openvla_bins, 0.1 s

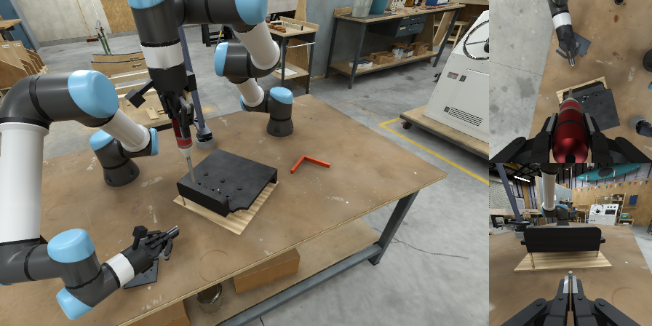R -228 222 757, 58 -34 74, 81 34 -48, 2. L -155 -89 591, 4 78 63, -64 -46 61, 37. Camera 724, -5 -78 -63

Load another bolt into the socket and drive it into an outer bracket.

127 128 128 128 128 128 6 120 143 134 130 134 133 81
